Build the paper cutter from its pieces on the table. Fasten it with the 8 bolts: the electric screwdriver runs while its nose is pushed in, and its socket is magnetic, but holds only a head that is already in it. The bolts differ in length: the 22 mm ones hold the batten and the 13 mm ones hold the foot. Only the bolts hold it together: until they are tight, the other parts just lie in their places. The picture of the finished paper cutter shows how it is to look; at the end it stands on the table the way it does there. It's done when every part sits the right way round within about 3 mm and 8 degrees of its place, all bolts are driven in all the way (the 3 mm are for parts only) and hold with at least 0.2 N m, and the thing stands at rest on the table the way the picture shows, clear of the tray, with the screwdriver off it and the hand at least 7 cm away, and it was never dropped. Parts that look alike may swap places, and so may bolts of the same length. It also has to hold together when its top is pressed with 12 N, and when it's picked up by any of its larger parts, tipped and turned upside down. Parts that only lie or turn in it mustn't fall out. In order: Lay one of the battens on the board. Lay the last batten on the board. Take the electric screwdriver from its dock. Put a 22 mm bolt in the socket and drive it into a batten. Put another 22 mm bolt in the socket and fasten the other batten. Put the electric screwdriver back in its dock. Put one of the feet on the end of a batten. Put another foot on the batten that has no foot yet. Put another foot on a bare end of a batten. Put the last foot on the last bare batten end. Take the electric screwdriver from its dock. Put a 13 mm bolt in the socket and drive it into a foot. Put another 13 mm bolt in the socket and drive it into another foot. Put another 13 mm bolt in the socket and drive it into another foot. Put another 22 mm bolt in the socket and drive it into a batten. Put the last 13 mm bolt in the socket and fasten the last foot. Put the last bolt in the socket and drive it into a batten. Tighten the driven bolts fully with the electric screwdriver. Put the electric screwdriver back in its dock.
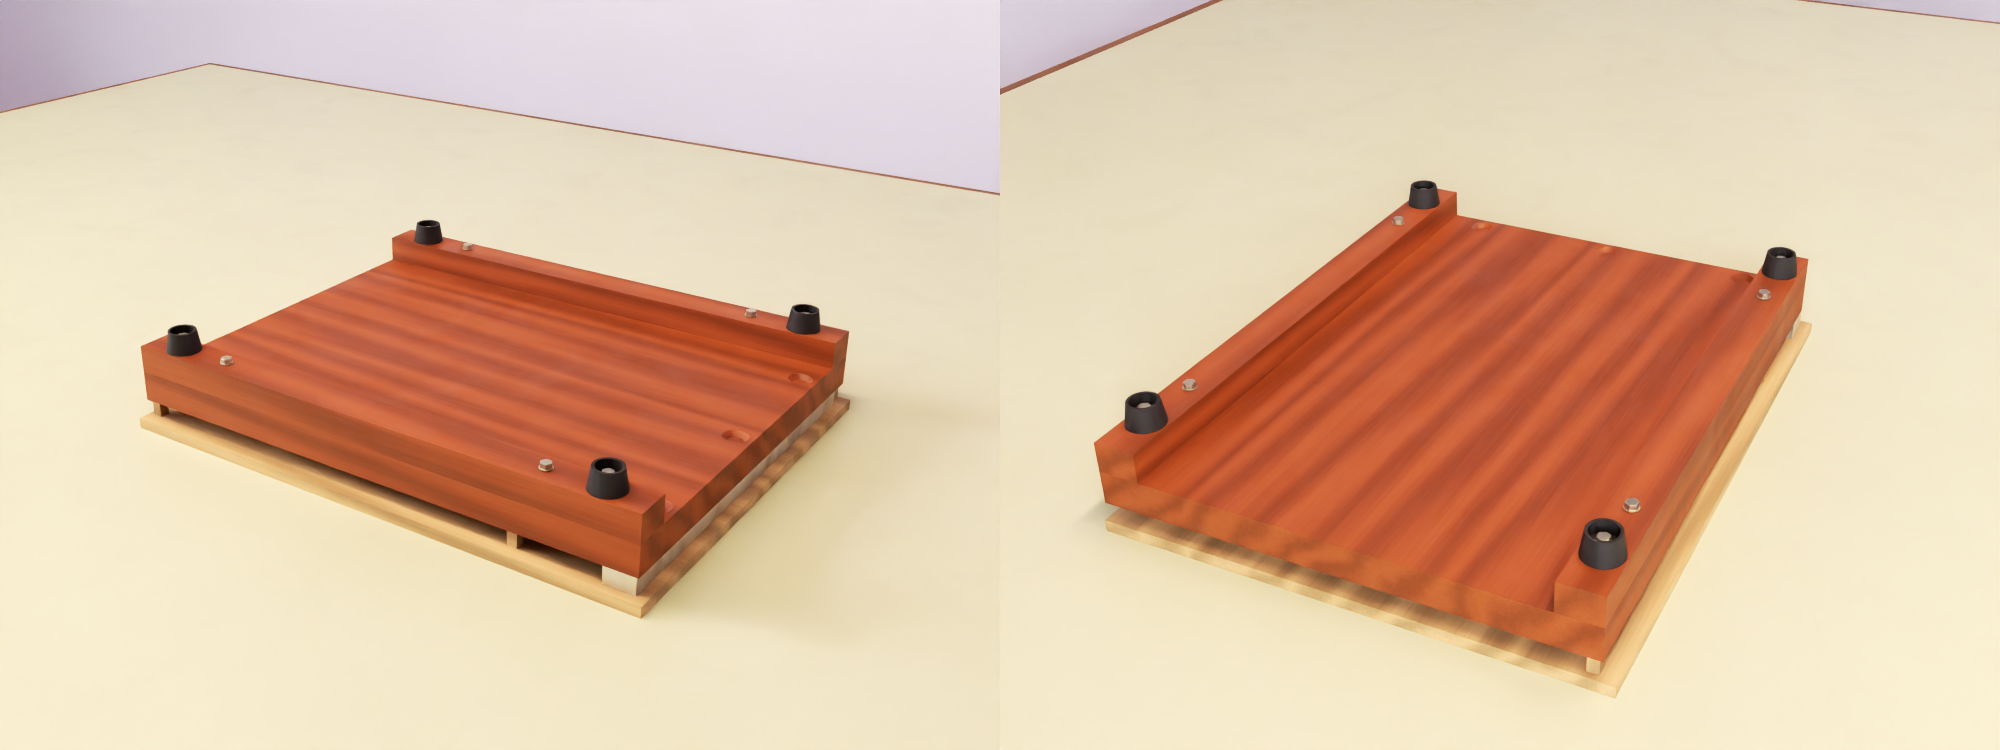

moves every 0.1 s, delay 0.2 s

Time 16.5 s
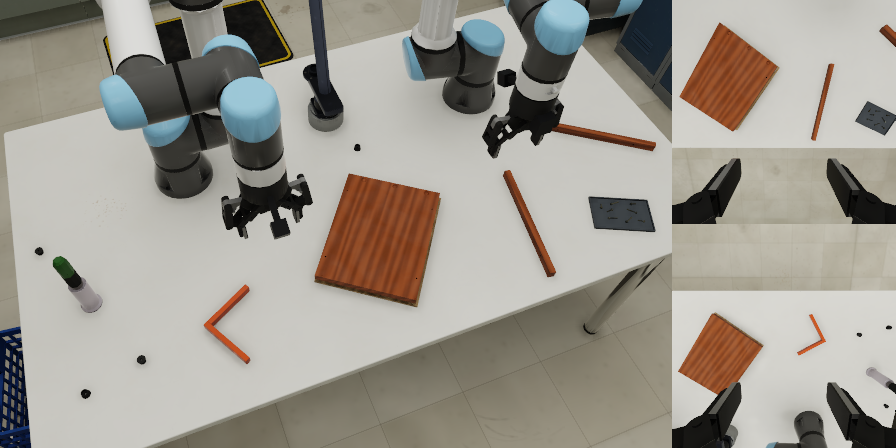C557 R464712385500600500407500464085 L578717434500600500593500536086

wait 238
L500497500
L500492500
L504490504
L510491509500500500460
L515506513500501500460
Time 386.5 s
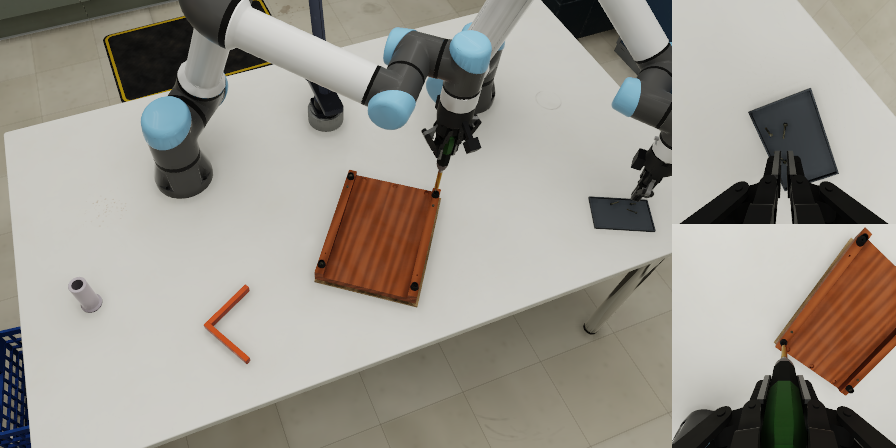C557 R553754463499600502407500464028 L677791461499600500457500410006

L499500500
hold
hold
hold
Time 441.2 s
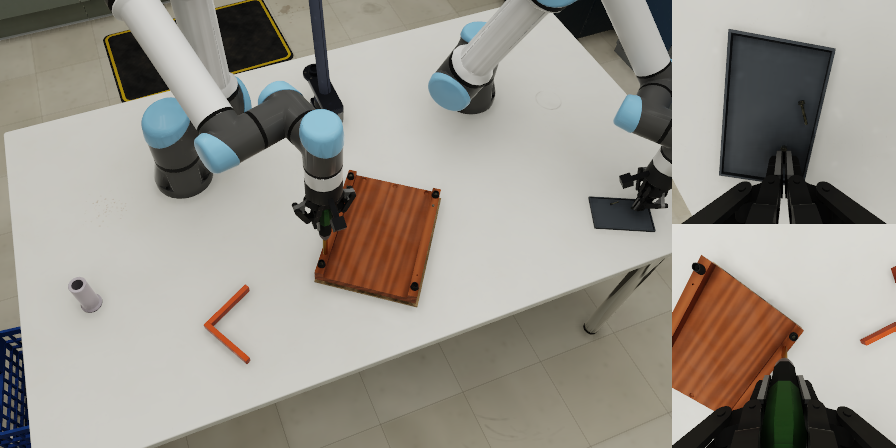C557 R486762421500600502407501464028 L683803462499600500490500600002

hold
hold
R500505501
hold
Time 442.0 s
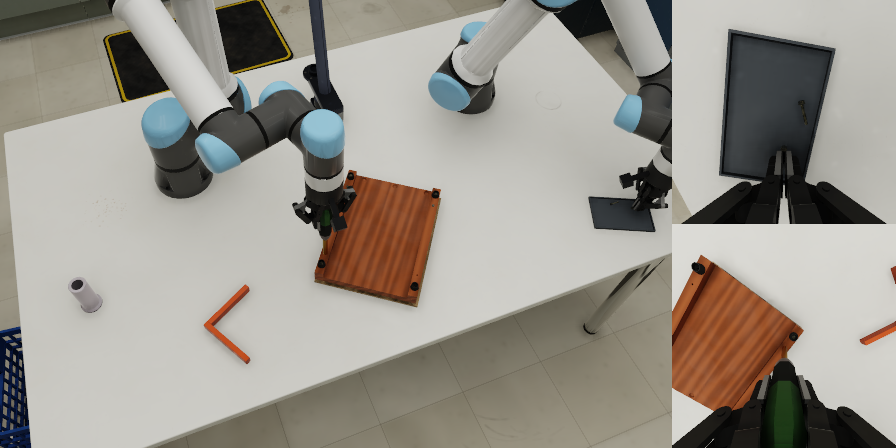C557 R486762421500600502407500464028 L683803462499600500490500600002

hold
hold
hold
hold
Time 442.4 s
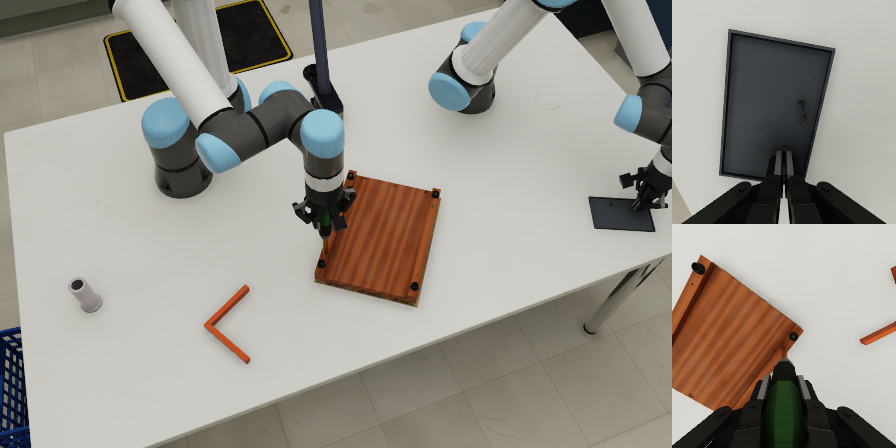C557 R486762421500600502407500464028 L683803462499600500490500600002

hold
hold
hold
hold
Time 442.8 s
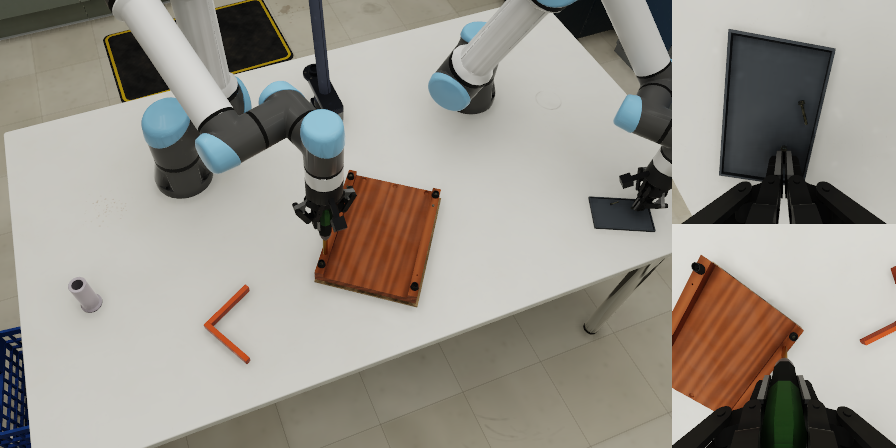C557 R486762421500600502407500464028 L683803462499600500490500600002

hold
hold
hold
hold
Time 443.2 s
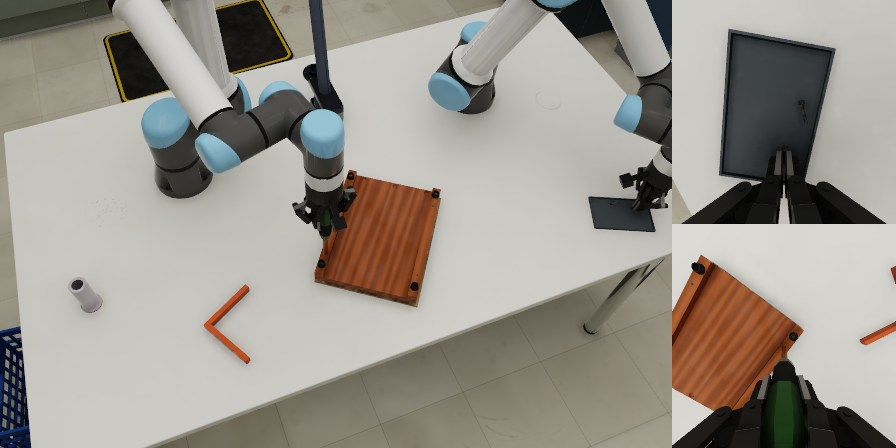C557 R486762421500600502407500464028 L683803462499600500490500600002

hold
hold
hold
hold
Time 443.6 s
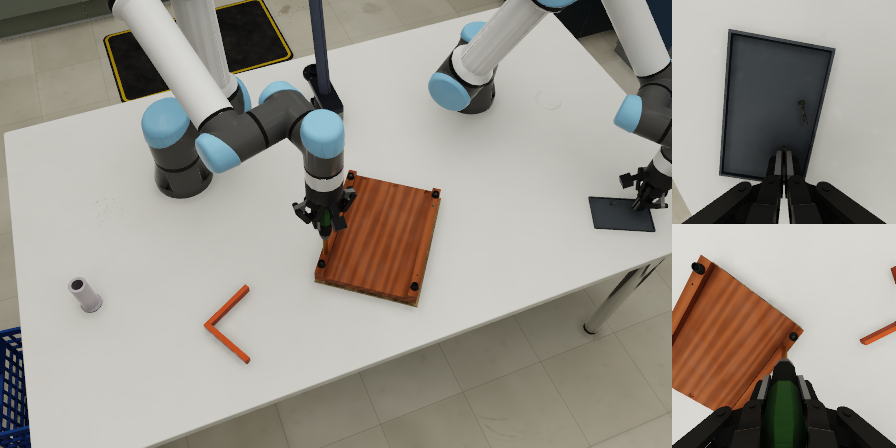C557 R486762421500600502407500464028 L683803462499600500490500600002

hold
hold
hold
hold
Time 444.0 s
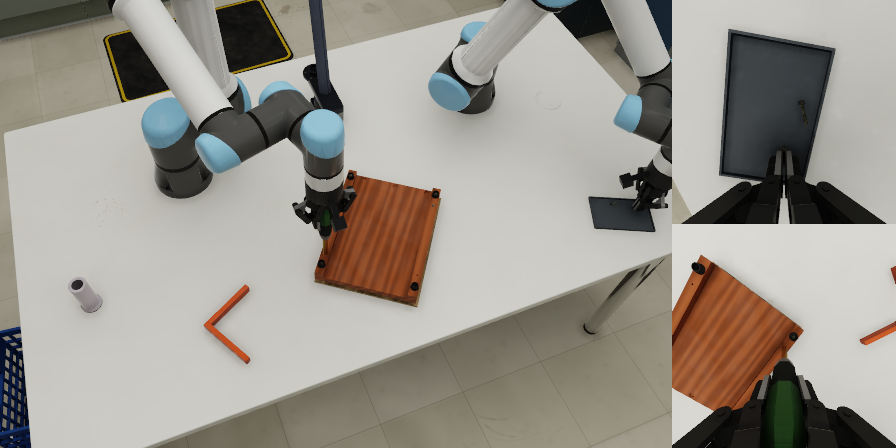C557 R486762421500600502407500464028 L683803462499600500490500600002

hold
hold
hold
hold
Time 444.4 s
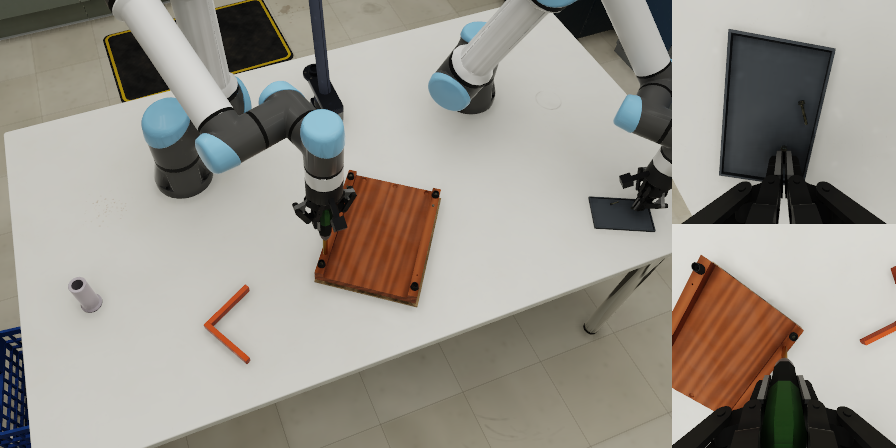C557 R486762421500600502407500464028 L683803462499600500490500600002

R499504501 L500498500
R500502501 L501493501
R500497501 L499486501
R500490501 L494477500499500501500
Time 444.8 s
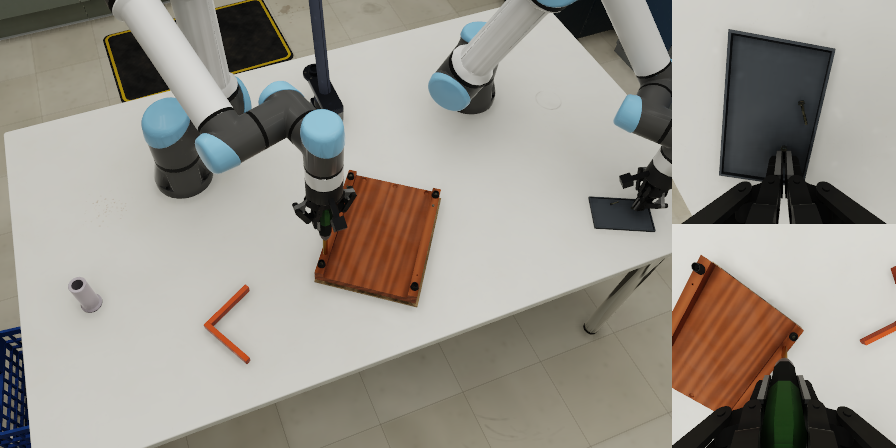C557 R486762421500600502407500464028 L683803462499600500490500600002

R503482502501501499500 L485471501499499503500
R513470505501502498500 L472472503498497506500
R522468509502502496500 L460477505498496508500
R529476513503503493500 L453484506498496510500
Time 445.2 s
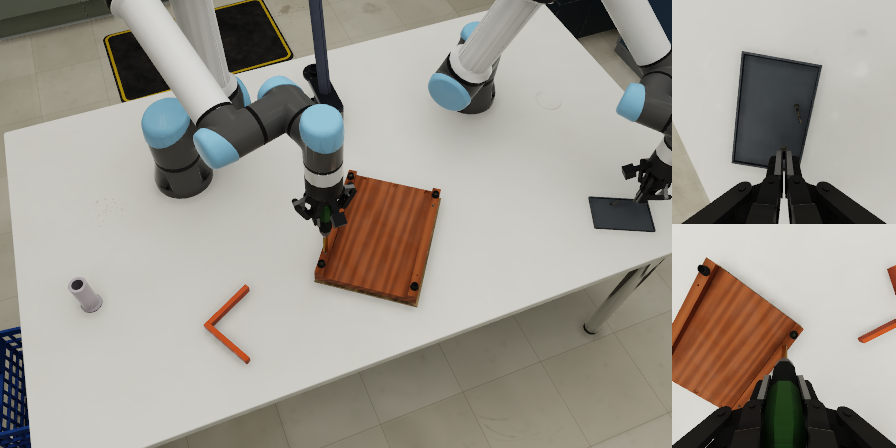C557 R487758422500600502406501465028 L680794462498600498490501599002

R532486515504505491500 L449490506497496511500
R534492515505506490500 L446497505497495513500
R534495514506507489500 L444500505497495514500
R533497515506507488500 L446501505497495514500
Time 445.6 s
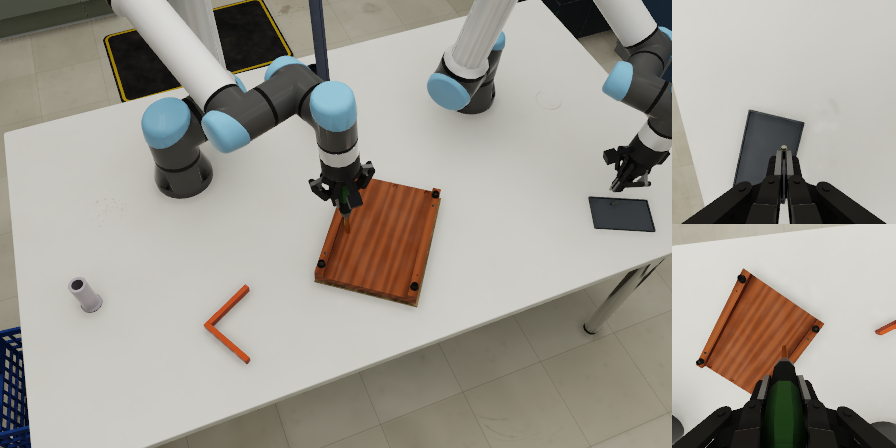C557 R498748427509599506405511470028 L660786464485599494483504599002

R531499515506507486500 L447499504497494514500
R531502515507508486500 L447500503497494514500
R531504515508508486500 L448501504497495514500
R533505514509507487500 L448501505498496514500
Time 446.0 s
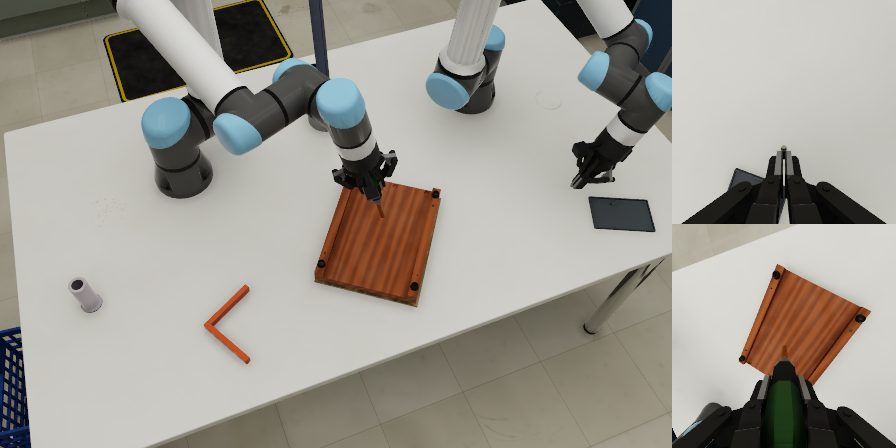C557 R513746434527596513406529482028 L637786466467594487474504597002

R534505515509507487500 L448500505498496512500
R534506516508507487500 L448499505499497510500
R535507515508506488500 L452499504499498508500
R538510516508505488500 L459500501499498506500
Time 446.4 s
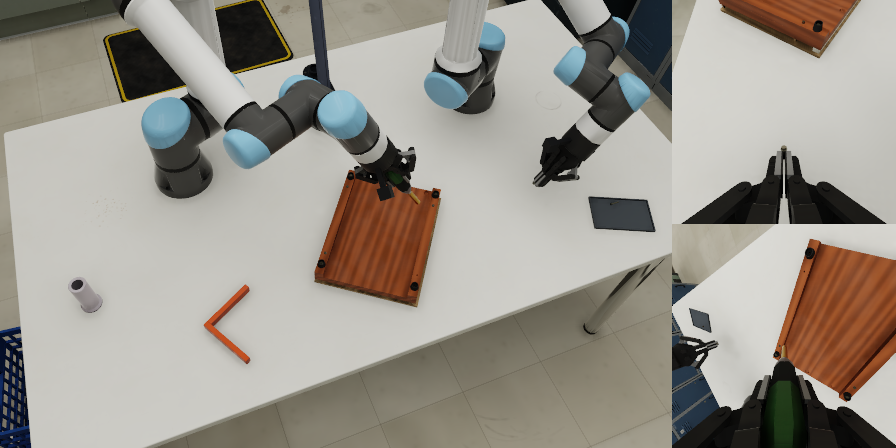C557 R527748440545587520412547498028 L614786467452586481467502594002

R539510516508505489500 L468501499
R540508518507505491500 L479502498500500502500
R538507517505503493500 L489503498
R533508514504502495500 L495502499
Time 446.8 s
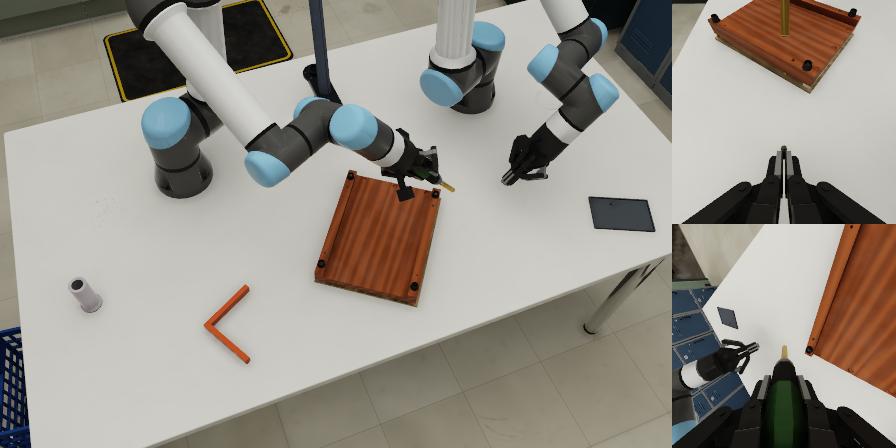C557 R543752447560576525420559511028 L596786468446582479464501593002

R526508512502501496500
R517507509
R510505505
R504503502
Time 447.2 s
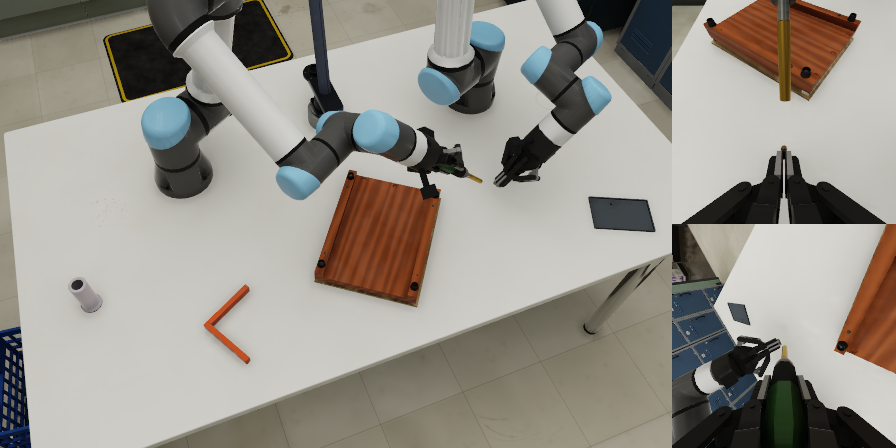C557 R558756454566570527425564517028 L593786467445581479465500593002

hold
hold
hold
hold
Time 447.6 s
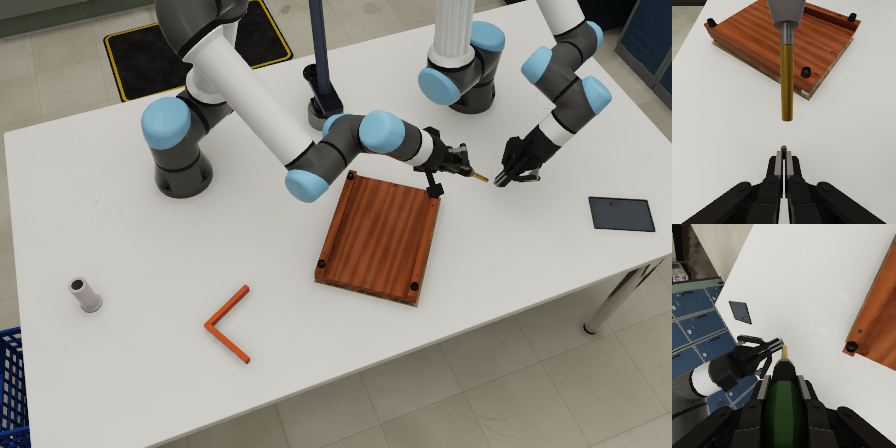C557 R560758455566570527425564517028 L593786467445581479464500593002

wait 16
R501500500
R507504501
R513507502
R512507502
R508505501
R505504501
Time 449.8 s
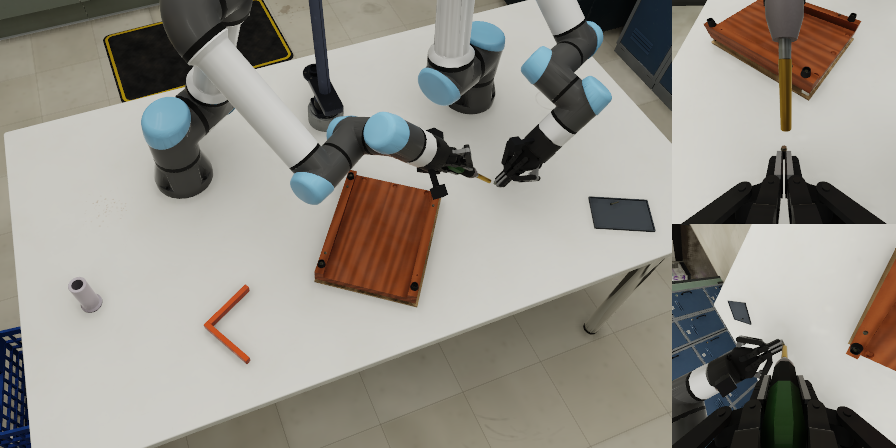C557 R563759456566570527425564517028 L593786467445581479465500593002

R503503501
R501501501
hold
hold
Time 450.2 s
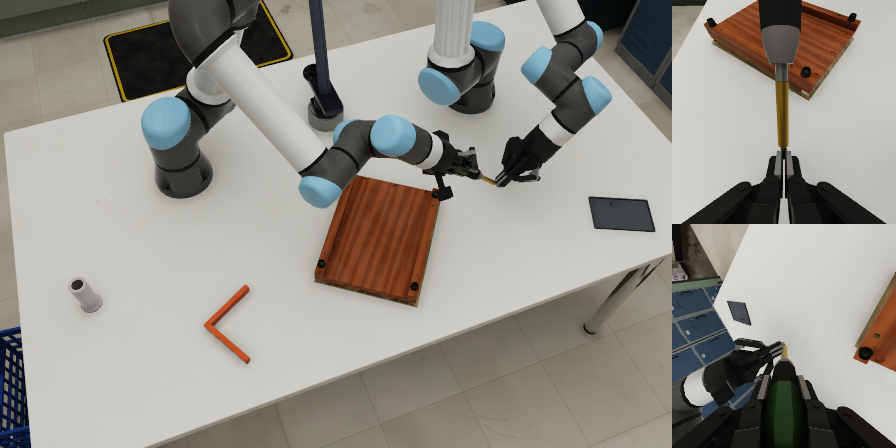C557 R566761457566570527425564517028 L593786467445581479464500593002

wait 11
R500500500
R500501500
hold
hold
R500500500
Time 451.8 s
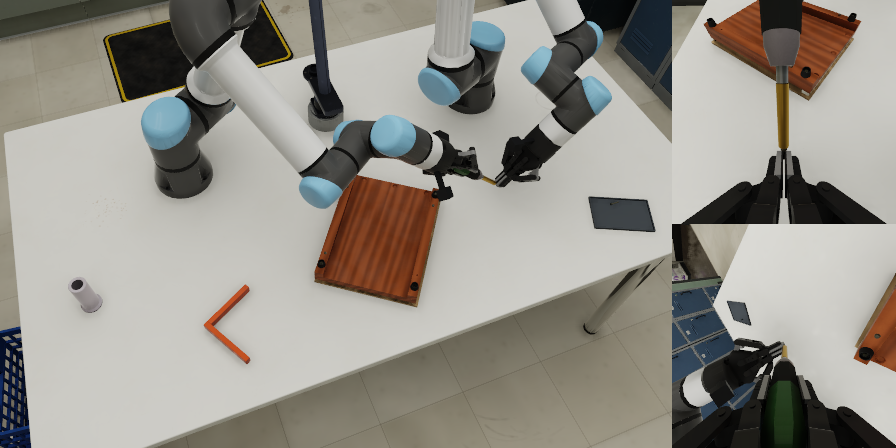C557 R566762457566570527425564517028 L593786467445581479464500593002

R501500500496495498500
R500501501486485494500
R500501501478477491500
R500500501475474491500
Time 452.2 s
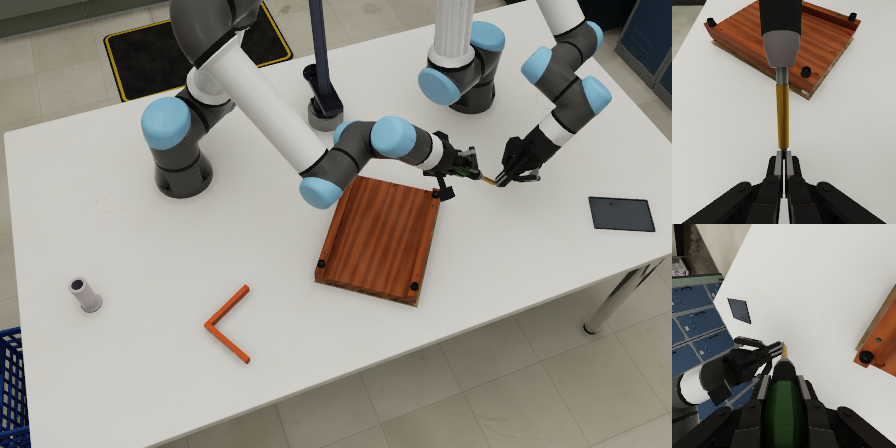C557 R566762457566570527426567509028 L593786467445581479464500593002

R500500500475474491500 L500499500
R501500500476474491500
R501500500477475492500
R501501501478477492500
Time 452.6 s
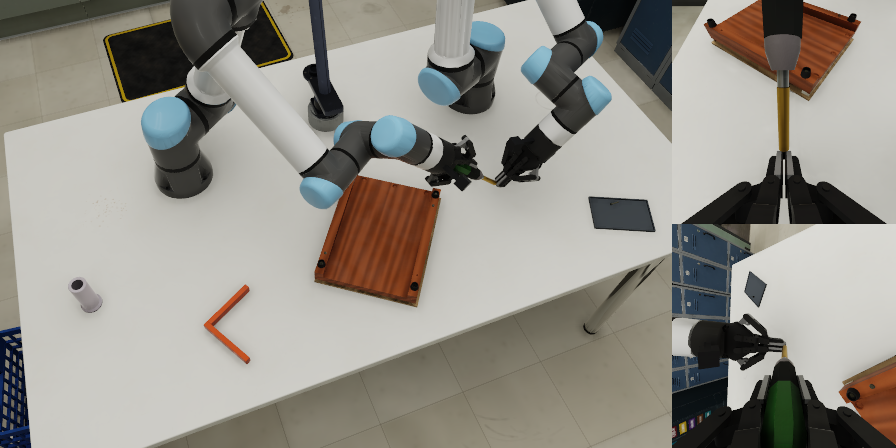C557 R566762457566570527444571456028 L593786467445581479464500593002

R501501500484482494500
R500501499493491497500
hold
hold
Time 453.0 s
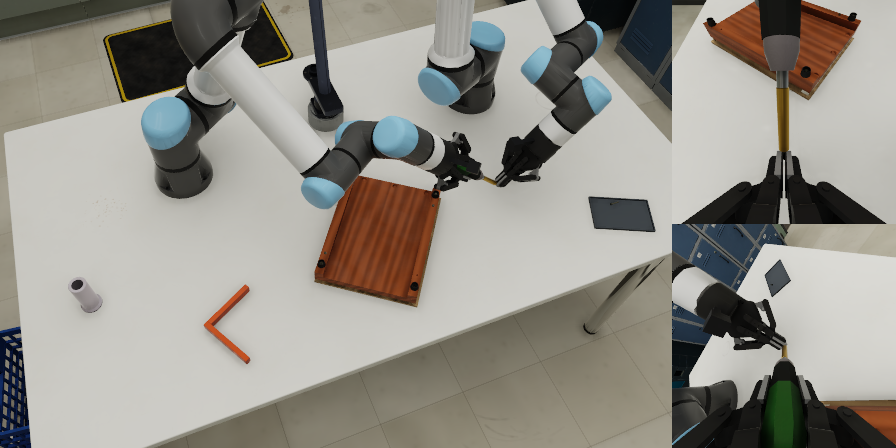C557 R567762457565570528469559425028 L593786467445581479464500593002

hold
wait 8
L500500500500500500514
L500500500500500500510
hold
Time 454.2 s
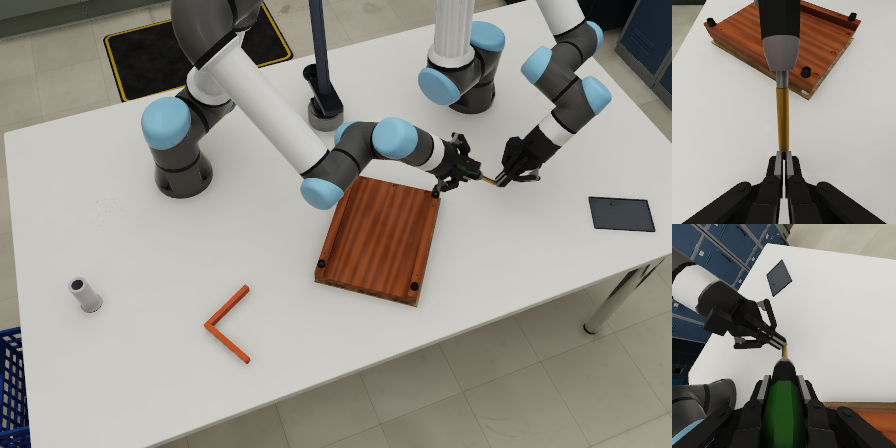C557 R567763457566570528470559425028 L593786467445581479464500593002

hold
hold
hold
hold
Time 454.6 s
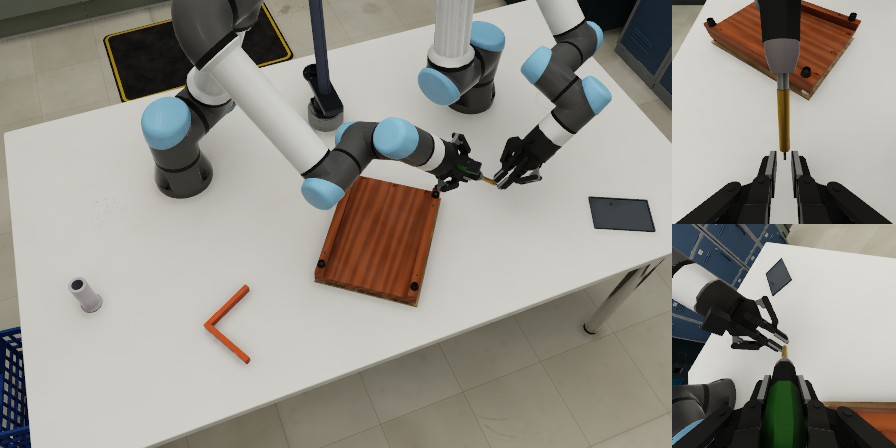C557 R567763457565570528470558425028 L593786467445581479464500593016

hold
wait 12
R498497499 L501497500
R494493498 L504493501
R489489494500501501500 L513489503
